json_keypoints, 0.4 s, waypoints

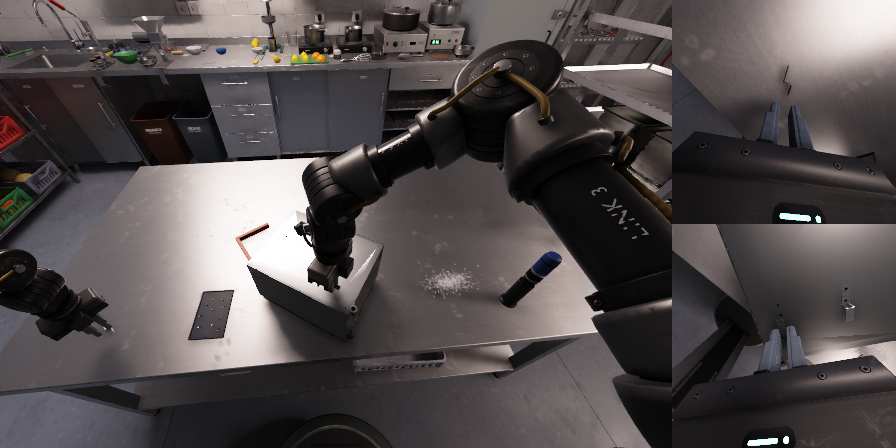R 435 8 973, 0 0 -100, 88 -48 0, 9. L 397 626 814, 0 0 -100, 79 -61 1, 14. Base. Camera 130 0 1504, 68 0 -73, -1 -100 0
{"right": {"points": [435.8, 8.2, 1092.7, 422.5, 15.2, 972.7, 448.4, 1.3, 972.7]}, "left": {"points": [396.7, 626.6, 934.2, 410.8, 615.7, 814.4, 383.8, 636.3, 814.1]}, "base": [0.0, 0.0, 0.000]}

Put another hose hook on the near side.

{"right": {"points": [443.9, 22.8, 1084.8, 434.5, 27.7, 964.8, 452.5, 18.0, 964.8]}, "left": {"points": [397.3, 626.7, 934.8, 410.9, 615.5, 815.0, 384.4, 635.3, 814.7]}, "base": [0.2, 0.0, 0.000]}
